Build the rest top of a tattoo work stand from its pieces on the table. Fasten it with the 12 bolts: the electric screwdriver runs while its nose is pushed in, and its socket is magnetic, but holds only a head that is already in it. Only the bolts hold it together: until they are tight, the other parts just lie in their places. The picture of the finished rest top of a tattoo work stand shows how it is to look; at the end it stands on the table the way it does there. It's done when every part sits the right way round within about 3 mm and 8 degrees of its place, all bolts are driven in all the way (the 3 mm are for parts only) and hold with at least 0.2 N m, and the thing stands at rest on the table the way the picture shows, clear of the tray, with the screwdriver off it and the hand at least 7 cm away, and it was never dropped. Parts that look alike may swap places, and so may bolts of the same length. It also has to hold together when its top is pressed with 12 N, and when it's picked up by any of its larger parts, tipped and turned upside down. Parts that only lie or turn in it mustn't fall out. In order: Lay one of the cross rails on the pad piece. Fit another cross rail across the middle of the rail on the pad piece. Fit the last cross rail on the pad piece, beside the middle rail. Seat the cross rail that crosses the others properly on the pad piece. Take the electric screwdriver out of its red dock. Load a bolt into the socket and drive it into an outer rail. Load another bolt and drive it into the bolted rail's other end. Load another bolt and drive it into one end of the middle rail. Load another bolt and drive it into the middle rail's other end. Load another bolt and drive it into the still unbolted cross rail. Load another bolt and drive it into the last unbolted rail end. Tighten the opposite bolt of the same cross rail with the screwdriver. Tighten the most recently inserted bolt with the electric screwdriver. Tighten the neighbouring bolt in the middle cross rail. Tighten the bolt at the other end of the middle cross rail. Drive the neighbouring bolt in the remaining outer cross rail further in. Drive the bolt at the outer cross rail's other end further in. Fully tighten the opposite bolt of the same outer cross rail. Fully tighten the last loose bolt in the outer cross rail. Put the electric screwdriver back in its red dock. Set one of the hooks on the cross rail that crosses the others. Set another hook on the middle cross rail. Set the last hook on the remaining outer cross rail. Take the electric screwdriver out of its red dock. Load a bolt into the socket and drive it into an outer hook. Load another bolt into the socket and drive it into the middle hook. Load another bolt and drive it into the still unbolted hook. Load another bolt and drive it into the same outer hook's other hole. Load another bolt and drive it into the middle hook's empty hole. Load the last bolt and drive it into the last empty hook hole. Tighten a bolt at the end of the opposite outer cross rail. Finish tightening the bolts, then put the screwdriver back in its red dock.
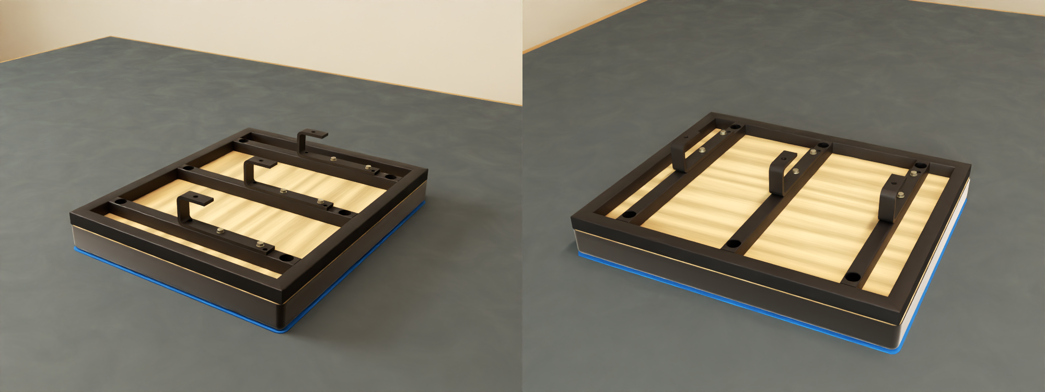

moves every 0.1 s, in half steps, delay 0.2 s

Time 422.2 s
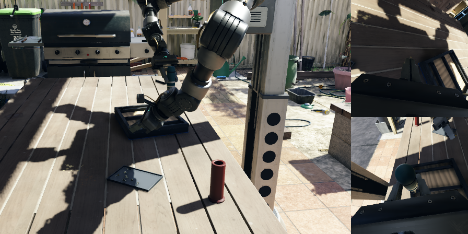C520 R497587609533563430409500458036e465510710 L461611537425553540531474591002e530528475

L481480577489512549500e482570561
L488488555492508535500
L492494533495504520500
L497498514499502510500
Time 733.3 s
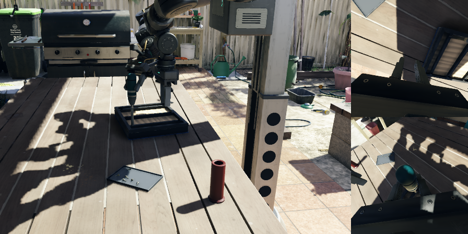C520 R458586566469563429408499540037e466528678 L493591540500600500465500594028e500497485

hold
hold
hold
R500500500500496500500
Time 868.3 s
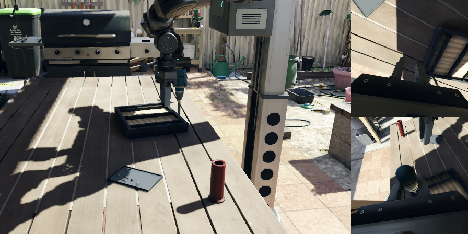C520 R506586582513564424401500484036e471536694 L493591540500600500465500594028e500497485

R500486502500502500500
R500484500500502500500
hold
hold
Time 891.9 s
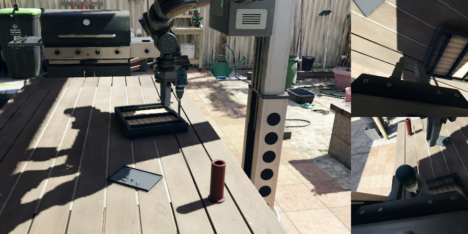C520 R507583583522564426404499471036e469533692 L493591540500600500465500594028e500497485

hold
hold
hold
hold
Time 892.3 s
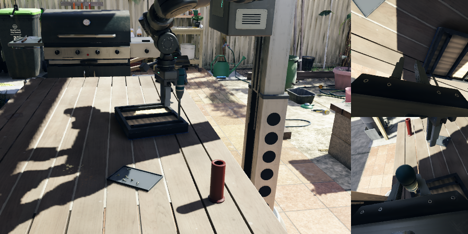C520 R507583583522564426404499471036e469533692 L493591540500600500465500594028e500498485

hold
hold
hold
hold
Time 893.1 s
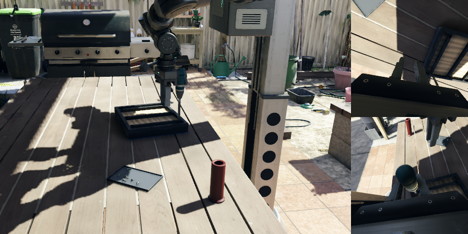C520 R507583583522564426404499471036e469533692 L493591540500600500465500594028e500498485

hold
hold
hold
hold
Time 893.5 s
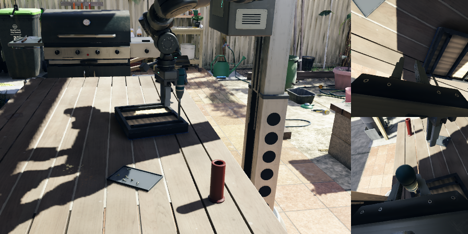C520 R507583583522564426404499471036e469533692 L493591540500600500465500594028e500498485

hold
hold
hold
hold
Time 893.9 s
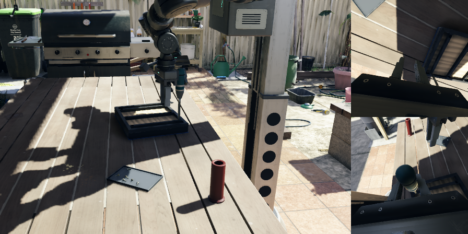C520 R507583583522564426404499471036e469533692 L493591540500600500465500594028e500498485

hold
hold
hold
hold
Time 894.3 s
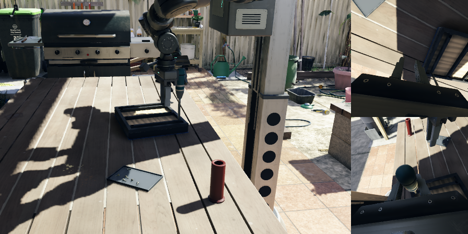C520 R507583583522564426404499471036e469533692 L493591540500600500465500594028e500498485

hold
hold
hold
hold
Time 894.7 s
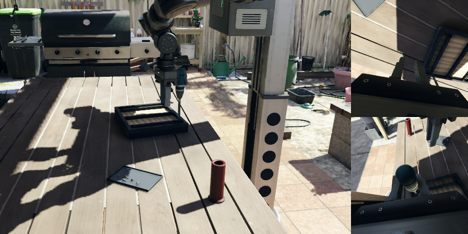C520 R507583583522564426404499471036e469533692 L493591540500600500465500594028e500498485

hold
hold
hold
hold
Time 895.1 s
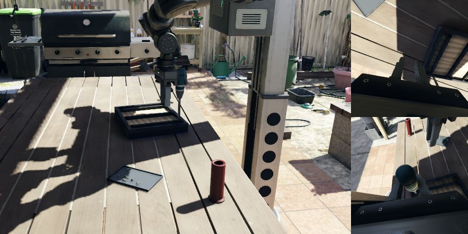C520 R507583583522564426404499471036e469533692 L493591540500600500465500594028e500498485

hold
hold
hold
hold
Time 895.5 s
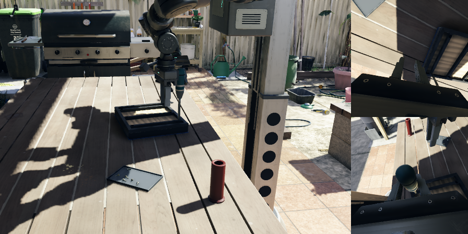C520 R507583583522564426404499471036e469533692 L493591540500600500465500594028e500498485

hold
hold
hold
hold
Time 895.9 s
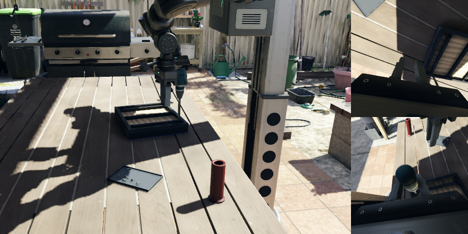C520 R507583583522564426404499471036e469533692 L493591540500600500465500594028e500498485

hold
hold
hold
hold
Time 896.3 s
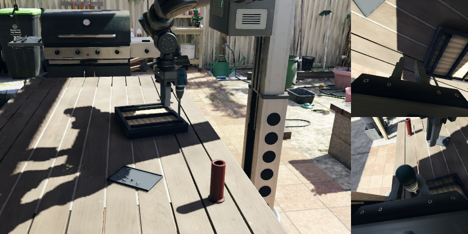C520 R507583583522564426404499471036e469533692 L493591540500600500465500594028e500498485

hold
hold
hold
hold
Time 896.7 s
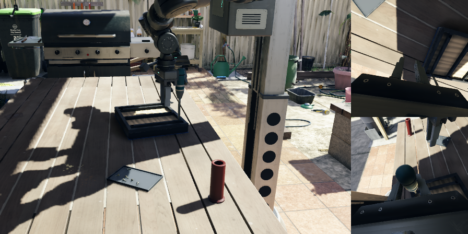C520 R507583583522564426404499471036e469533692 L493591540500600500465500594028e500498485

hold
hold
hold
hold
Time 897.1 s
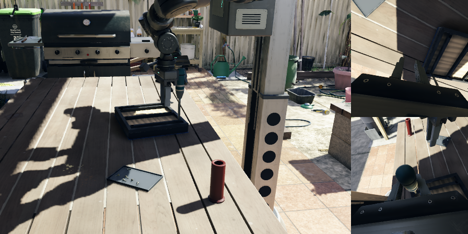C520 R507583583522564426404499471036e469533692 L493591540500600500465500594028e500498485

hold
hold
hold
hold
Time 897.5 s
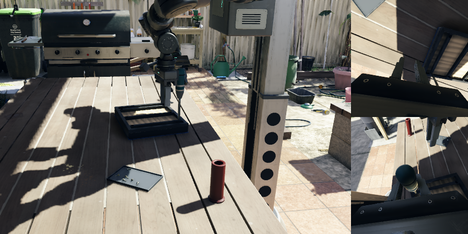C520 R507583583522564426404499471036e469533692 L493591540500600500465500594028e500498485

hold
hold
hold
hold
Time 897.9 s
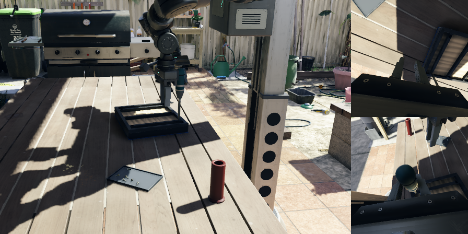C520 R507583583522564426404499471036e469533692 L493591540500600500465500594028e500498485

hold
hold
hold
hold
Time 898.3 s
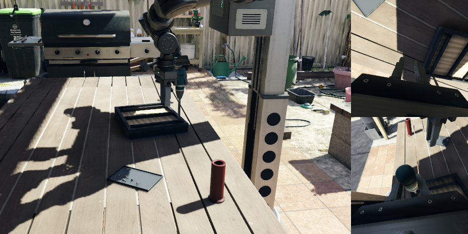C520 R507583583522564426404499471036e469533692 L493591540500600500465500594028e500498485

hold
R502500502
R502508502
R502514502
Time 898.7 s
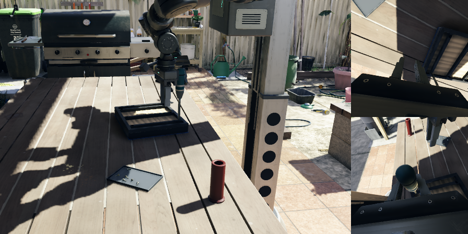C520 R507583583522564426404499471036e469533692 L493591540500600500465500594028e500498485

R500514500
R500510500
hold
hold
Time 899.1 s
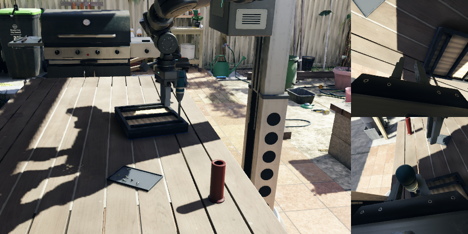C520 R507586583522564426404499471036e470534693 L493591540500600500465500594028e500498485

hold
hold
hold
hold
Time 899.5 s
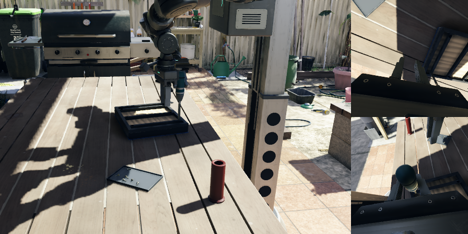C520 R507586583522564426404499471036e470535693 L493591540500600500465500594028e500498485

hold
hold
hold
hold
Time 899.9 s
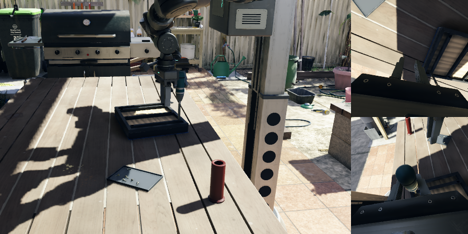C520 R507586583522564426404499471036e470535693 L493591540500600500465500594028e500498485

hold
hold
hold
hold
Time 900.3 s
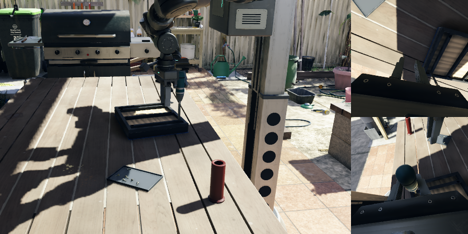C520 R507586583522564426404499471036e470535693 L493591540500600500465500594028e500498485

hold
hold
hold
hold
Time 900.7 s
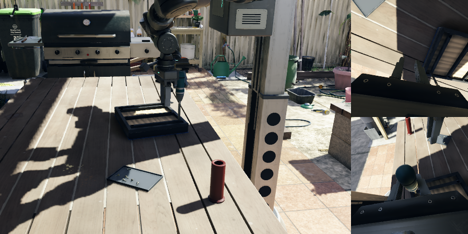C520 R507586583522564426404499471036e470535693 L493591540500600500465500594028e500498485

hold
hold
hold
hold
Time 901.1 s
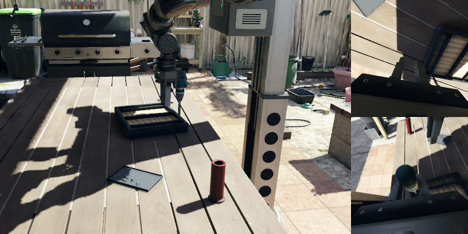C520 R507586583522564426404499471036e470535693 L493591540500600500465500594028e500498485

hold
hold
hold
hold
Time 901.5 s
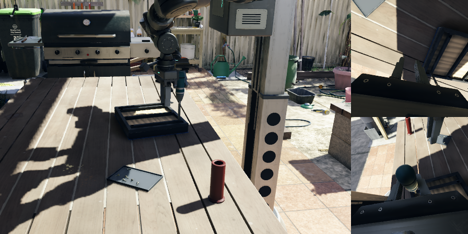C520 R507586583522564426404499471036e470535693 L493591540500600500465500594028e500498485

hold
hold
hold
hold
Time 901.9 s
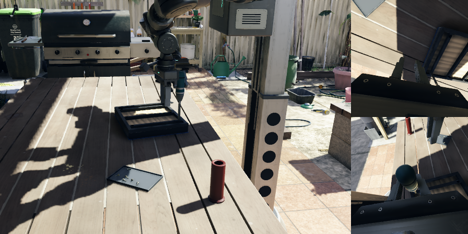C520 R507586583522564426404499471036e470535693 L493591540500600500465500594028e500498485

hold
hold
hold
hold
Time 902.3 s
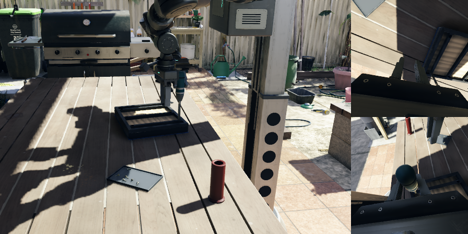C520 R507586583522564426404499471036e470535693 L493591540500600500465500594028e500498485

hold
hold
hold
hold
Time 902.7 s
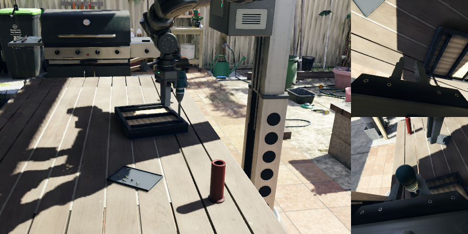C520 R507586583522564426404499471036e470535693 L493591540500600500465500594028e500498485

hold
hold
hold
hold
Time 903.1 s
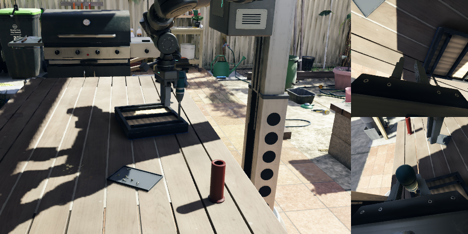C520 R507586583522564426404499471036e470535693 L493591540500600500465500594028e500498485

hold
hold
hold
hold
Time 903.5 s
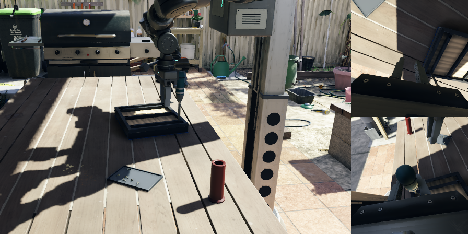C520 R507586583522564426404499471036e470535693 L493591540500600500465500594028e500498485

R502496500500492500500
R502492500500486500500
R500492500500488500500
R500492500
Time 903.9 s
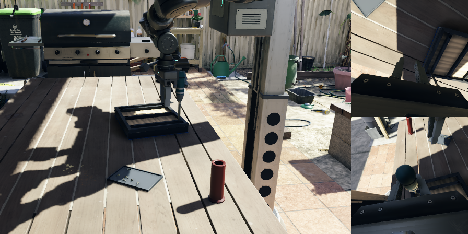C520 R507586583524564427405499468036e470534693 L493591540500600500465500594028e500498485

hold
hold
hold
hold
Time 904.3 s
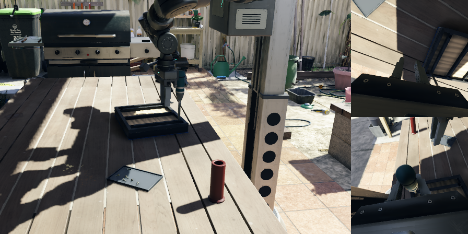C520 R507585583527564428406499465036e469532692 L493591540500600500465500594028e500497485

hold
hold
hold
hold
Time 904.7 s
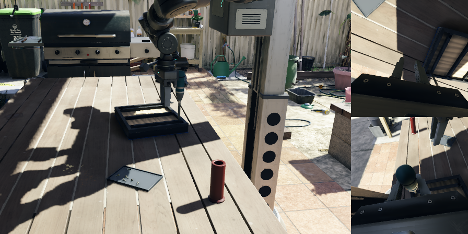C520 R507585583527564428406499465036e469532692 L493591540500600500465500594028e500497485

hold
hold
R500500500
R500510502
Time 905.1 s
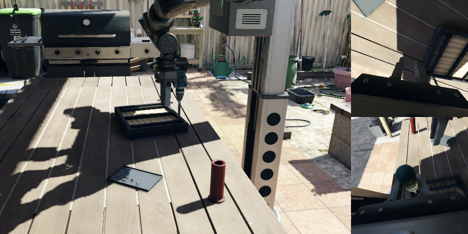C520 R507585583527564428406499465036e469532692 L493591540500600500465500594028e500498485

R500518502
R500506502500502500500
R500490500500502500500
R500500500500500500500
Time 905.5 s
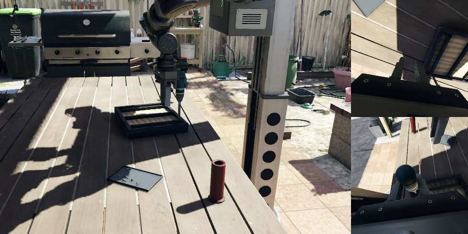C520 R507587583527564428407499465036e469533692 L493591540500600500465500594028e500497485

hold
hold
hold
hold
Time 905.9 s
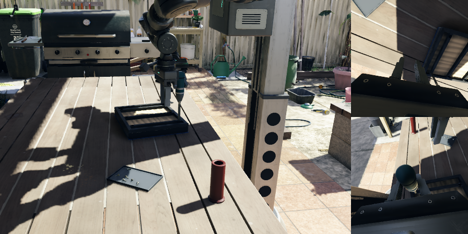C520 R507586583527564428407500465036e469533692 L493591540500600500465500594028e500497485

hold
R500500500
R500494500
R500490500
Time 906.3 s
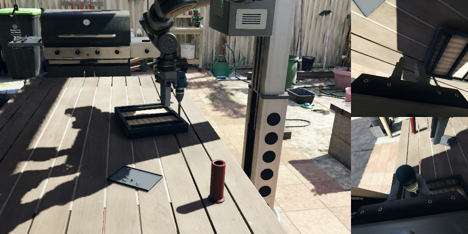C520 R507586583527564428406500465036e469533692 L493591540500600500465500594028e500498485

hold
hold
hold
hold
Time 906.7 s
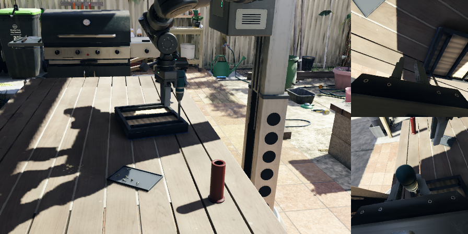C520 R507585583527564428407499464036e469533692 L493591540500600500465500594028e500497485

hold
hold
hold
R500502500500502500500
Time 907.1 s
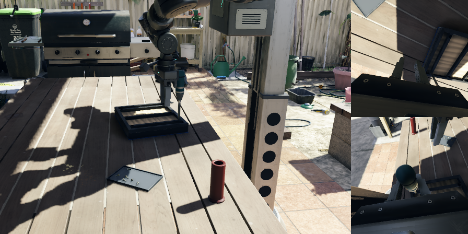C520 R507585583527564428407499465036e469533692 L493591540500600500465500594028e500497485

R500512502
R500512502500502500500
R500496502
R500486500500502500500
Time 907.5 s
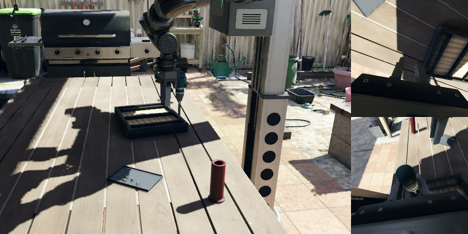C520 R507587583527564428406500465036e469533692 L493591540500600500465500594028e500497485

hold
R500492500500502500500
hold
hold
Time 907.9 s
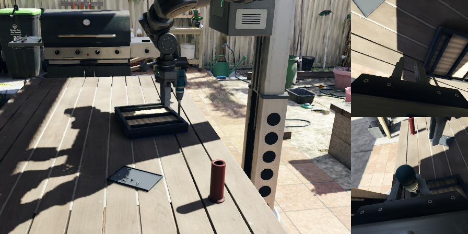C520 R507585583526564427406500467036e469533692 L493591540500600500465500594028e500498485

hold
hold
hold
R500502500
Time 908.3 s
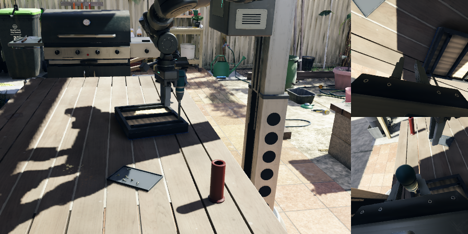C520 R507585583525564427406500467036e469533692 L493591540500600500465500594028e500497485

R500514500
R500516500500502500500
R500502500
R500488500
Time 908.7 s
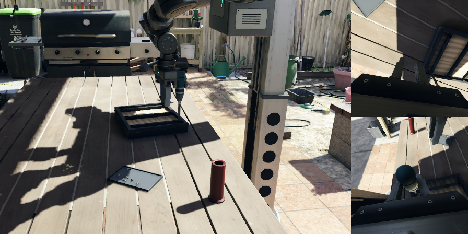C520 R507587583525564427406500467036e470534692 L493591540500600500465500594028e500497485

R500500500500500500500
hold
hold
hold
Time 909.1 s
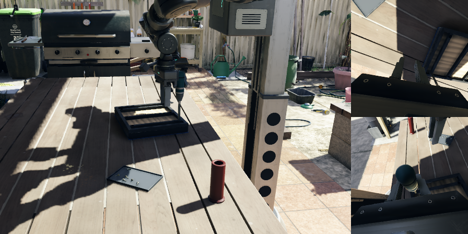C520 R506586583525564427405500467036e469534692 L493591540500600500465500594028e500498485

hold
hold
R500498500500498500500
R500492500500496500500
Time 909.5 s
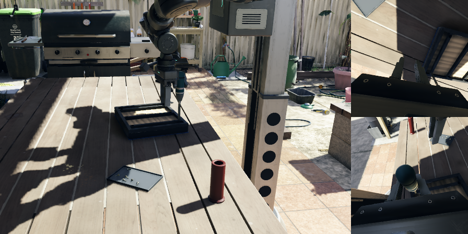C520 R507586583525564427405500467036e470534693 L493591540500600500465500594028e500498485

R500490500500496500500
hold
hold
hold
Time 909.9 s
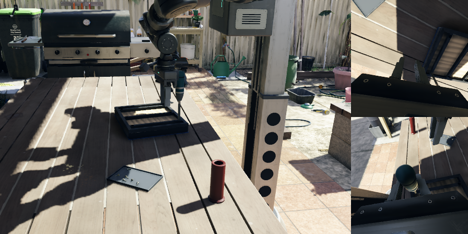C520 R507585583527564428406500465036e469533692 L493591540500600500465500594028e500498485

hold
hold
hold
hold
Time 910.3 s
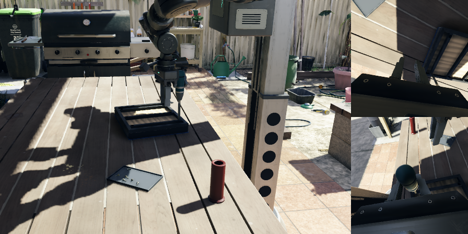C520 R507585583527564428406500465036e469533692 L493591540500600500465500594028e500497485

R500504500
R500514500
hold
R500496502498502500500
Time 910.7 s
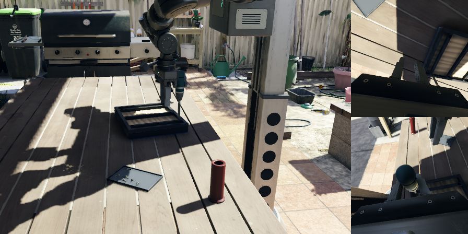C520 R507586583527564428406500465036e469533692 L493591540500600500465500594028e500497485

R500488502
R500490500500502500500
R500490500500502500500
hold
